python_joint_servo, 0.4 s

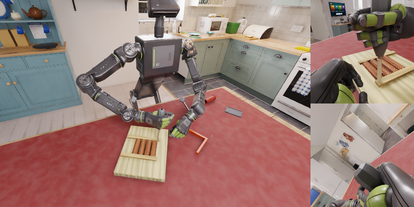R joints 42 65 -72 104 33 25 117, 467 -141 199, 0 100 0, 100 0 3, 0, tips 16 49 120, 17 60 122, 6 43 78, -10 38 74, -22 35 71. L joints 37 7 -49 76 70 -46 -2, 475 -142 60, -26 -58 -77, -73 65 -23, 2, tips 18 -34 106, 18 -60 108, 7 -43 74, -10 -40 66, -22 -39 59. Torso joints 403. Base. Camera 946 -477 681, -72 37 -58, 43 90 3
right.servo_j([0.730, 1.133, -1.261, 1.818, 0.569, 0.432, 2.047])
right.gripper.move(0.000)
right.move_thumb(0.016, 0.049, 0.120)
right.move_index(0.017, 0.060, 0.122)
right.move_middle(0.006, 0.043, 0.078)
right.move_ring(-0.010, 0.038, 0.074)
right.move_little(-0.022, 0.035, 0.071)
left.servo_j([0.650, 0.122, -0.847, 1.325, 1.222, -0.810, -0.043])
left.gripper.move(0.002)
left.move_thumb(0.018, -0.034, 0.106)
left.move_index(0.018, -0.060, 0.108)
left.move_middle(0.007, -0.043, 0.074)
left.move_ring(-0.010, -0.040, 0.066)
left.move_little(-0.022, -0.039, 0.059)
torso.move(0.403)
base.move(0.000, 0.000, 0.000)

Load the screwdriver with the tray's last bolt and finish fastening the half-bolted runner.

right.servo_j([0.734, 1.149, -1.258, 1.831, 0.578, 0.434, 2.061])
right.move_thumb(0.017, 0.055, 0.117)
right.move_index(0.017, 0.057, 0.121)
right.move_middle(0.006, 0.042, 0.073)
right.move_ring(-0.010, 0.040, 0.066)
right.move_little(-0.021, 0.039, 0.060)
left.servo_j([0.681, 0.212, -0.834, 1.400, 1.182, -0.962, 0.187])
left.move_index(0.018, -0.061, 0.107)
left.move_ring(-0.010, -0.041, 0.066)
